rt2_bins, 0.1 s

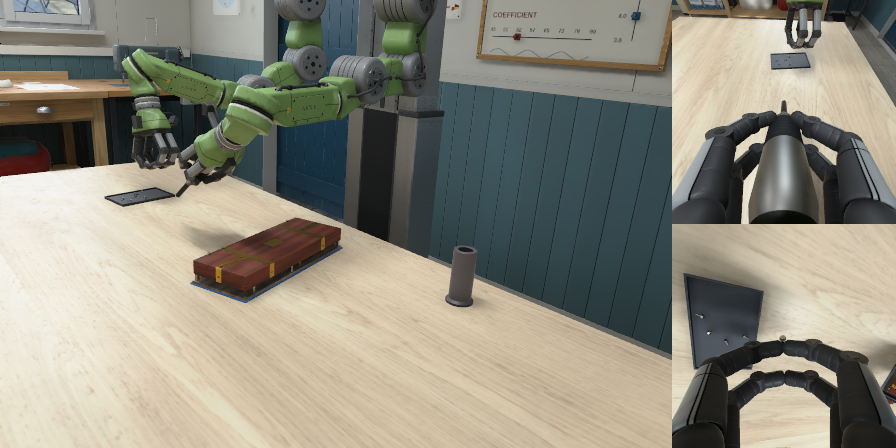R 511 -203 87, 1 28 -96, -38 89 25, 0, tips 18 -7 131, 18 6 131, -18 6 130, -18 -6 130. L 546 91 146, 2 -80 -60, -100 -2 0, 14, tips 19 14 145, 18 -15 145, -18 -12 144, -18 12 144. Base. Camera 1059 1120 423, -62 -71 -32, -76 64 5

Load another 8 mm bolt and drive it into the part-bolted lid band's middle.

0 130 133 128 132 137 104 255 128 128 128 128 128 128 128 128 128 128 128 128 127 123 127 122 128 127 254 128 128 128 128 128 128 128 128 129 128 128 128 128 128 128
